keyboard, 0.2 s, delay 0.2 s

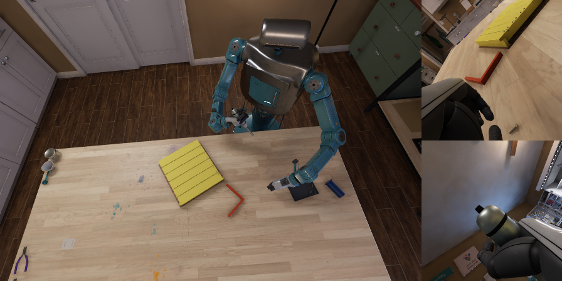R 149 844 607, 79 -37 49, 31 -45 -84, 0, tips 35 64 103, 20 38 68, 6 37 67. L 295 1110 260, -6 100 -1, 95 6 30, 3, tips 18 -34 106, 18 -61 108, 6 -44 74. Base. Camera 1157, -5 89 45, 100 6 0

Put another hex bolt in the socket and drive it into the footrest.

L> a2 f14 e2 l1 x1
